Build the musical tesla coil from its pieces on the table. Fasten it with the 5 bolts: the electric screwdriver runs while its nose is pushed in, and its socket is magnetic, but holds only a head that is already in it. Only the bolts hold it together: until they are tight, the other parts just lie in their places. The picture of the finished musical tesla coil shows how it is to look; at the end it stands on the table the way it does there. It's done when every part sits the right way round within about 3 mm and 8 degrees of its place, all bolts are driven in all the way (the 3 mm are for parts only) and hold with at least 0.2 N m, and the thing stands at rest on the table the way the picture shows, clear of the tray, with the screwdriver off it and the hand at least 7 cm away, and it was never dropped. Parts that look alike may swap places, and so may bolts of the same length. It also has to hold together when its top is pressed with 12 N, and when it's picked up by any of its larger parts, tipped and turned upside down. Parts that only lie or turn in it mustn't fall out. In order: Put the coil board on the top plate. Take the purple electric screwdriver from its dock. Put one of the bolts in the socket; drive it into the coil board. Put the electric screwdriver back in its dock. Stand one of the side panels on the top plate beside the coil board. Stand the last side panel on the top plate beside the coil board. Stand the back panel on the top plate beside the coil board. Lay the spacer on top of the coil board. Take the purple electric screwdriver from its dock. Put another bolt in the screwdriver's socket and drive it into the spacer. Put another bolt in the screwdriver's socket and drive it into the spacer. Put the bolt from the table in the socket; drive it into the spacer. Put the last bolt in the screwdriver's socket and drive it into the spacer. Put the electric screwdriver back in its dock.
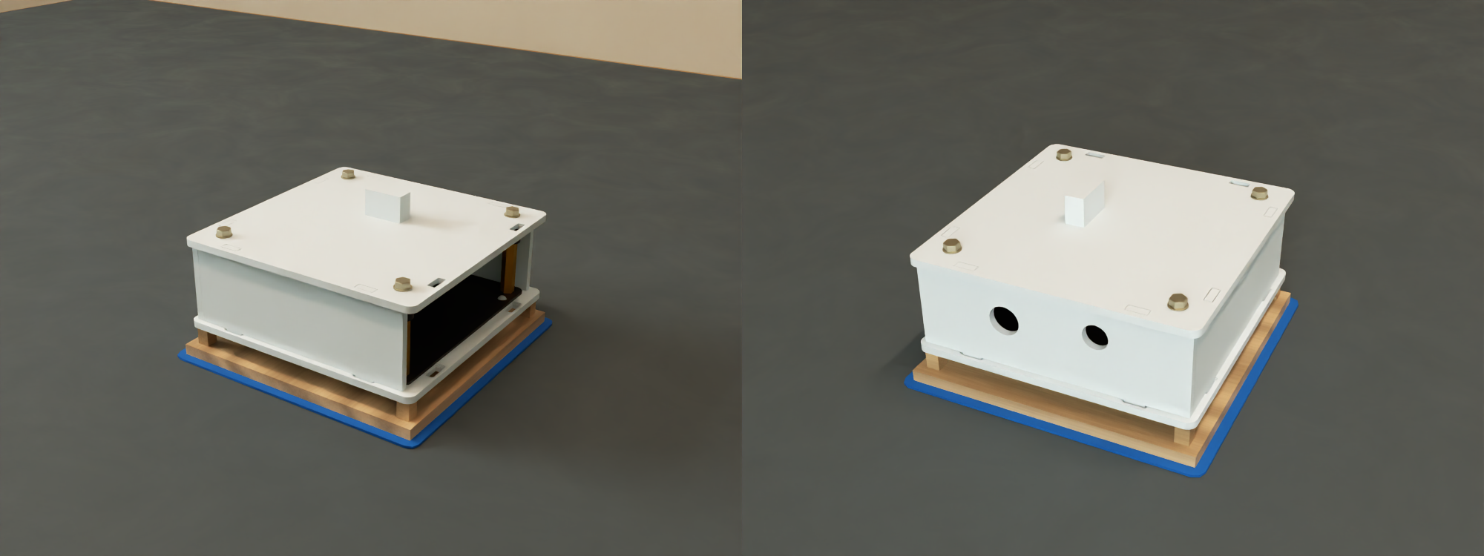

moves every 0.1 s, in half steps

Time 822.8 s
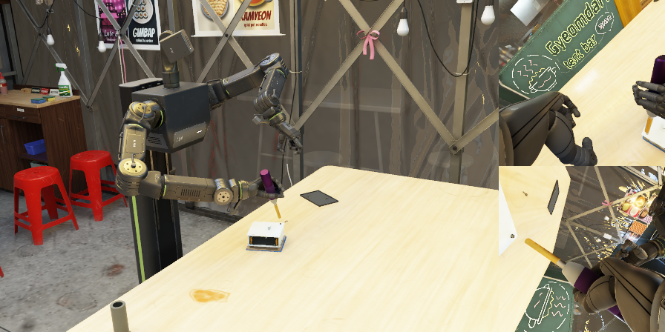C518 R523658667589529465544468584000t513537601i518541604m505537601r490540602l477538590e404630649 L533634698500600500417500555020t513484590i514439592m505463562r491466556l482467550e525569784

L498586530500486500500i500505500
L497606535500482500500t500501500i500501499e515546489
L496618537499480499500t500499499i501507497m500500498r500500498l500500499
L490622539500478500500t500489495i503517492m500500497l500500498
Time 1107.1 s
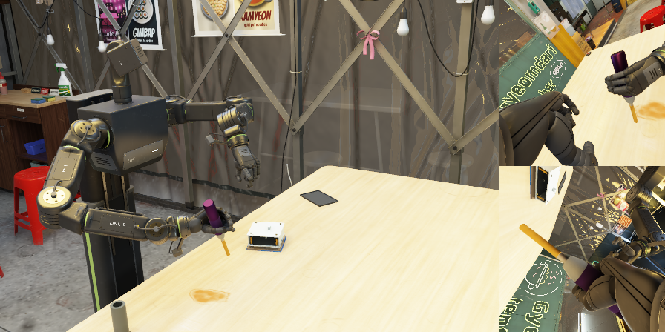C518 R481652588589517459545465582000t514541601i519542605m505537602r489538602l477548591e360631595 L492632619500600500457500590031t513491591i513431592m505463563r492467555l482467550e489595716

B500458500
B500466500
B500475500
B500485500
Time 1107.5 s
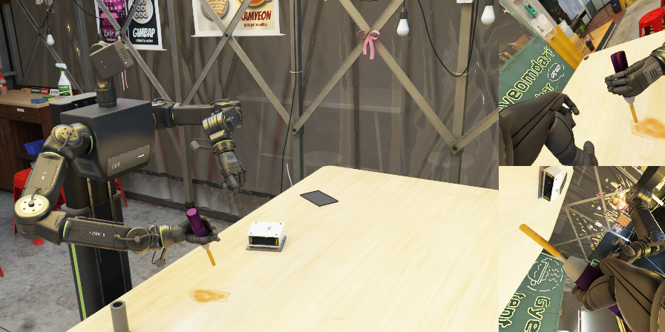C518 R473652576589517459545465582000t514541601i519542605m505537602r489538602l477548591e352631582 L483632606500600500457500590031t513491591i513431592m505463563r492467555l482467550e481596704

hold
hold
hold
hold
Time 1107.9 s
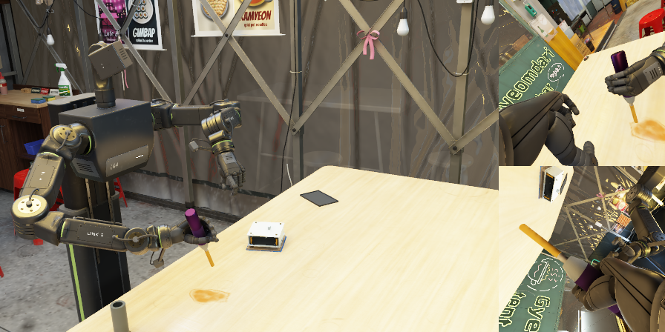C518 R473651576589517459545465582000t514541601i519542605m505537602r489538602l477548591e351631581 L483631606500600500457500590031t513491591i513431592m505463563r492467555l482467550e480595703

hold
hold
hold
hold
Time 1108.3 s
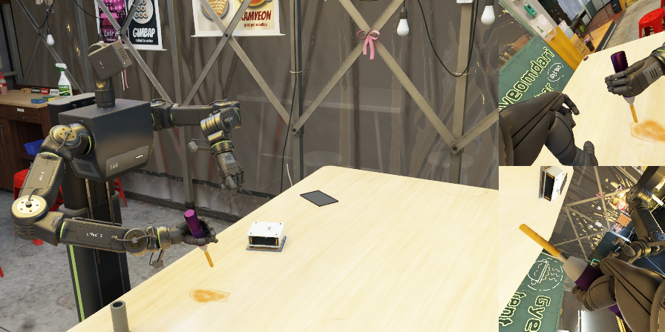C518 R472652575589517459545465582000t514541601i519542605m505537602r489538602l477548591e351631581 L482632606500600500457500590031t513491591i513431592m505463563r492467555l482467550e480595703

hold
hold
hold
hold
hold
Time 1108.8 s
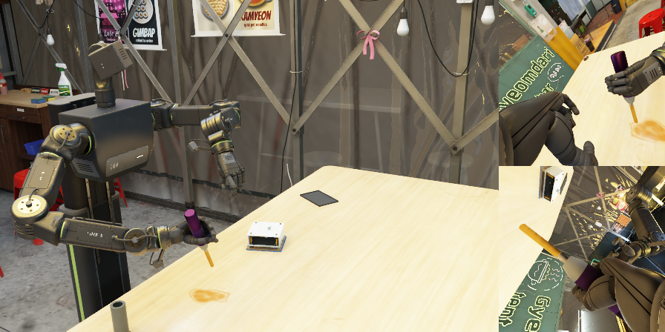C518 R472651575589517459545465582000t514541601i519542605m505537602r489538602l477548591e351631581 L483632606500600500457500590031t513491591i513431592m505463563r492467555l482467550e480595703

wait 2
R489496497497500503500
R475492488496498504500
R449486471490498507500
R424478456483496511500
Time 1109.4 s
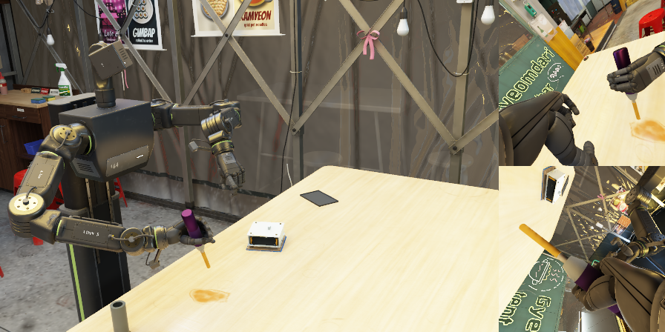C518 R469651573589517459545467583000t514541601i519542605m505537602r489538602l477548591e348629580 L483632606500600500457500590031t513491591i513431592m505463563r492467555l482467550e480595703

R403472443477496513500
R393470436475494515500
R388472433474494516500
R386474434474494516500
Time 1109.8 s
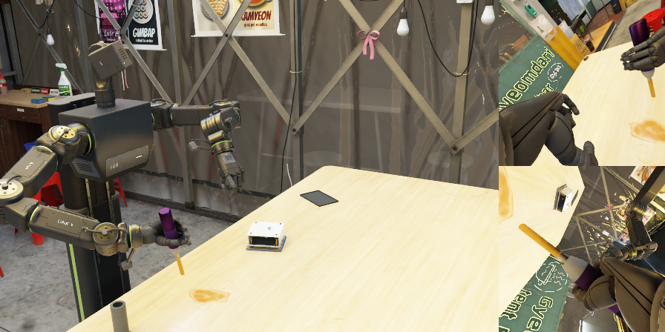C518 R453647563589518459544482588000t514541601i519542605m505537602r489538602l477548591e336617578 L482632606500600500457500590031t513491591i513431592m505463563r492467555l482467550e480595703

R386474434474494516500
R386474434474494516500i496475485
R388476433474494516500
R393476436474494516500
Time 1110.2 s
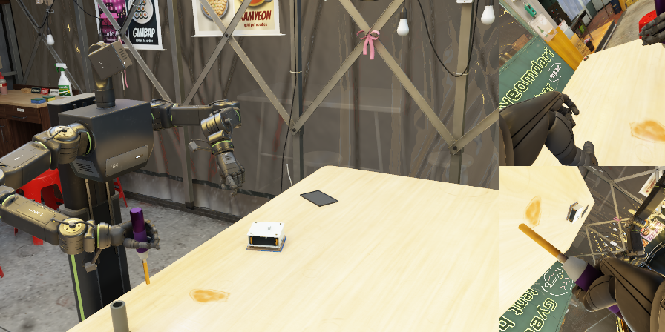C518 R435643553589519459542498591000t514541601i519542605m505537602r489538602l477548591e324608581 L482632606500600500457500590031t513491591i513431592m505463563r492467555l482467550e480596703

R411478446480496513500
R433482461485496511500
R458486476490498507500l501500500
hold
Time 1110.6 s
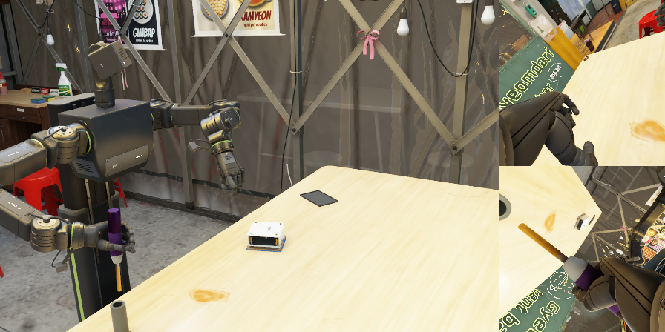C518 R423641545589521459540509591000t514541601i519542605m505537602r489538602l477548591e318605583 L482632606500600500457500590031t513491591i513431592m505463563r492467555l482467550e480596703

hold
Ri496475484l501500500
hold
hold
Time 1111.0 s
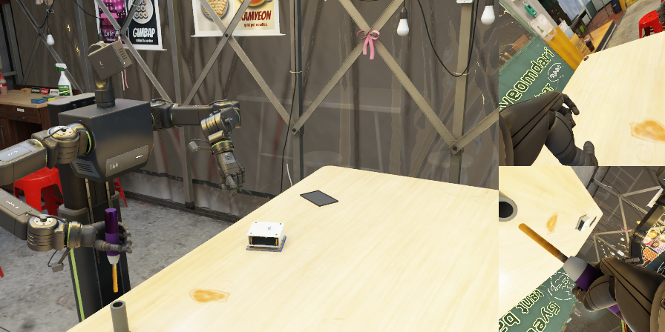C518 R422640545589521459540510591000t514541601i519541605m505537602r489538602l478548591e318605583 L483632606500600500457500590031t513491591i513431592m505463563r492467555l482467550e480596703

Rl501500500
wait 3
Rl502500500
hold
hold
Rl501501500
R497498503
R497504503501500499500i496476485
R494514503503500497500
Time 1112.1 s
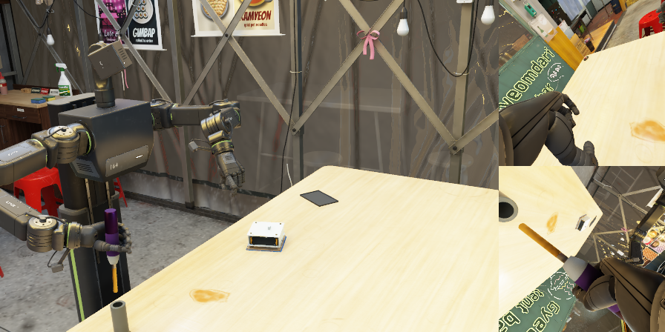C518 R422641544589521459540510591000t514541601i519541605m505537602r490538602l478548591e318605583 L482632606500600500457500590031t513491591i513431592m505463563r492467555l482467550e480596703

R490526504503500494500
R487536504503500492500l502501500
R490540504
R493542504502502493500
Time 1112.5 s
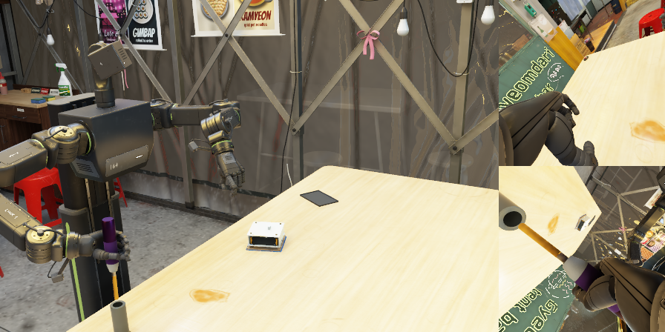C518 R421647544590517459540507591000t514541601i519541605m505537602r490538602l478549591e319606583 L482632606500600500457500590031t513491591i513431592m505463563r492467555l482467550e480596703

R494540503
R497538503
R497540503l502501500
R498544504500500503500
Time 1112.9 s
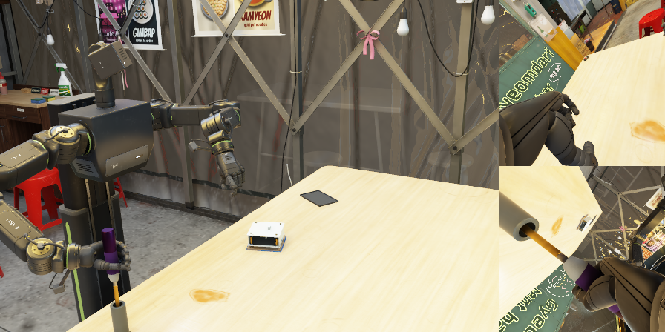C518 R420653544590516459541506591000t514541601i519541605m505537602r490538602l478549591e320608582 L482632606500600500457500590031t513491591i513431592m505463563r492467555l482467550e480596703

R498554504
R501560504l502501500
R500562503
R501558501
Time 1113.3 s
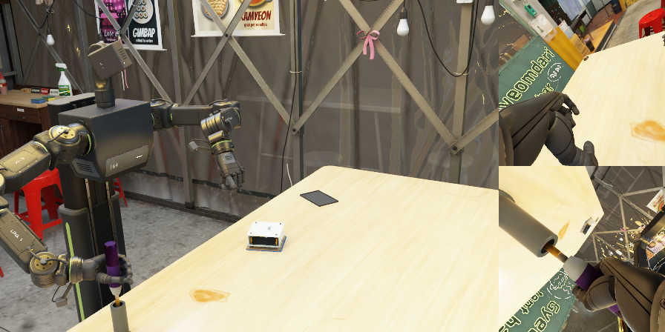C518 R421663544590516459541506591000t514541601i519541605m505537602r490538602l478549591e324612581 L483632606500600500457500590031t513491591i513431592m505463563r492467555l482467550e480596703

R499548501l502502500
R498534504
R498518504
hold
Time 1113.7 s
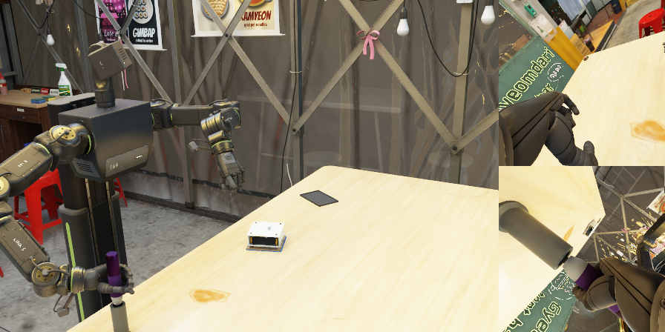C518 R421669544590516459541506591000t514541601i519541605m505537602r490538602l478551591e326615581 L482632606500600500457500590031t513491591i513431592m505463563r492467555l482467550e480596703

Rl499501500
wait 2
R500496503500500500500
R498498504l500499500
R498500504
R498502504
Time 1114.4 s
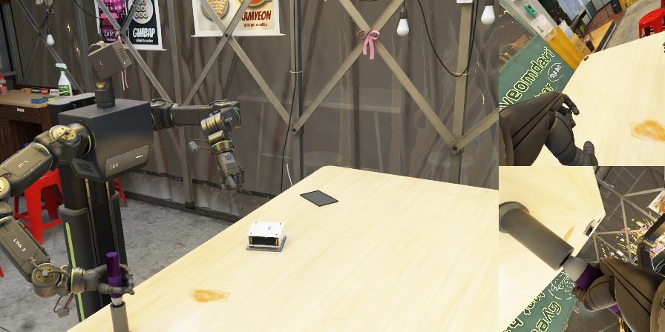C518 R421669544590516459541506591000t514541601i519541605m505537602r490538602l476551591e327615581 L482632606500600500457500590031t513491591i513431592m505463563r492467555l482467550e480596703

R498504504l501499500
R500504503
R498506504
R498506504
